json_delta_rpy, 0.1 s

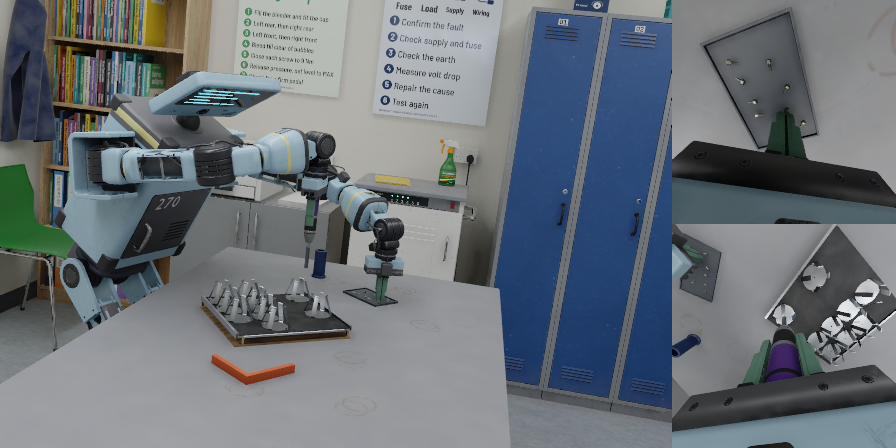R 535 44 257, 1 0 -100, 27 -96 0, 33. L 662 288 15, -1 1 -100, 80 60 0, 1. Base. Camera 1483 -1687 649, -44 88 -20, 88 47 11

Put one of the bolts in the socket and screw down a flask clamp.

{"right": {"position": {"x": -2.7, "y": 1.2, "z": 0.5}, "grip": 0.00}, "left": {"position": {"x": 0.0, "y": 0.0, "z": 1.5}, "grip": 0.00}}
